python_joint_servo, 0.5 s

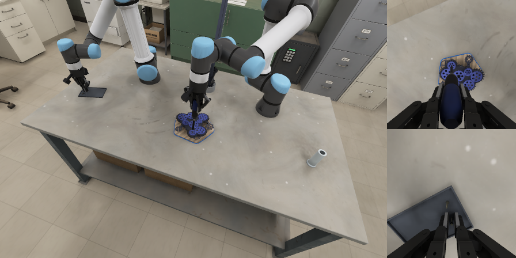R joints -63 9 134 143 90 -54, 361 -719 29, 0 0 -100, -15 -99 0, 10. L joints 29 8 100 109 90 9, 459 40 224, 0 -1 -100, -34 -94 0, 30. Camera 1088 195 796, -65 -16 -75, -32 95 7
right.servo_j([-1.099, 0.160, 2.339, 2.498, 1.573, -0.944])
right.gripper.move(0.010)
left.servo_j([0.513, 0.138, 1.746, 1.896, 1.567, 0.165])
left.gripper.move(0.030)

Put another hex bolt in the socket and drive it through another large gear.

right.servo_j([-1.100, 0.159, 2.339, 2.498, 1.572, -0.945])
right.gripper.move(0.007)
left.servo_j([0.513, 0.137, 1.745, 1.894, 1.567, 0.165])
left.gripper.move(0.020)
